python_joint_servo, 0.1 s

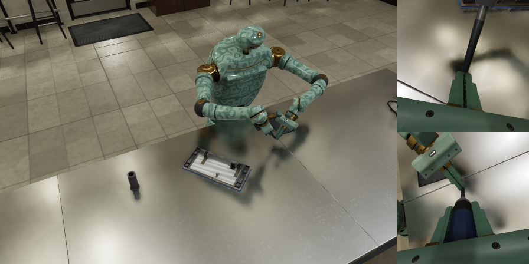R joints 108 33 -73 76 151 -108 -2, 608 -113 168, -16 55 -82, 97 -7 -23, 30. L joints 96 30 -83 99 -111 57 -23, 583 -27 58, 18 -67 -72, -97 -26 0, 2. Torso joints 147. Base. Camera 1472 -873 1192, -67 29 -68, 41 91 -2
right.servo_j([1.885, 0.582, -1.282, 1.320, 2.629, -1.877, -0.038])
right.gripper.move(0.030)
left.servo_j([1.680, 0.515, -1.449, 1.736, -1.929, 0.995, -0.402])
left.gripper.move(0.002)
torso.move(0.147)
base.move(0.000, 0.000, 0.000)

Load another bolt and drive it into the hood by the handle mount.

right.servo_j([1.885, 0.582, -1.281, 1.322, 2.627, -1.874, -0.038])
right.gripper.move(0.000)
left.servo_j([1.680, 0.516, -1.449, 1.737, -1.929, 0.994, -0.402])
left.gripper.move(0.000)
